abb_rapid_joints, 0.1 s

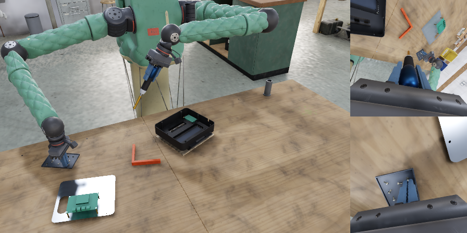R joints 55 83 -77 100 -99 69 -42, 624 -670 15, 1 0 -100, 87 -49 0, 2. L joints 96 19 -89 111 -85 59 112, 622 -233 355, 0 -53 -85, 34 -80 50, 34. Torso joints 675. Camera 1693 -548 913, -76 31 -57, 39 92 -2
T_ROB_R: MoveAbsJ [55.0,82.7,-76.8,99.7,-98.7,68.8,-42.5], vmax, fine, tool0;
T_ROB_R: g_MoveTo 1.6;
T_ROB_L: MoveAbsJ [96.5,18.9,-88.7,110.6,-84.6,58.9,111.9], vmax, fine, tool0;
T_ROB_L: g_MoveTo 34.1;
Set_torso [674.7];

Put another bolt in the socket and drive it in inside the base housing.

T_ROB_R: MoveAbsJ [55.6,83.3,-76.0,100.6,-98.3,70.1,-42.3], vmax, fine, tool0;
T_ROB_R: g_MoveTo 0.3;
T_ROB_L: MoveAbsJ [96.5,19.0,-88.6,110.7,-84.5,58.8,111.9], vmax, fine, tool0;
T_ROB_L: g_MoveTo 0.1;
